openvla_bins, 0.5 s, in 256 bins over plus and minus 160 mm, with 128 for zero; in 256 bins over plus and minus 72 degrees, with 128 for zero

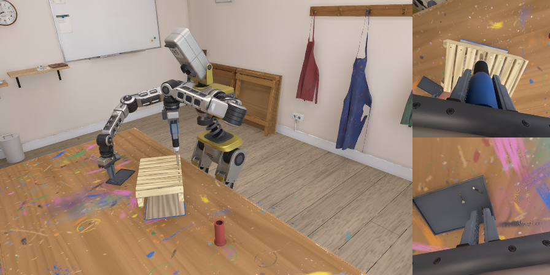R -504 202 1597, 6 90 42, -40 41 -82, 10. L -138 -16 1320, 5 91 42, 13 41 -90, 36. Base. Camera 868, -6 -91 -42

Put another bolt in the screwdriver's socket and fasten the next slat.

129 147 137 128 126 127 23 128 129 128 128 128 128 61 128 128 128
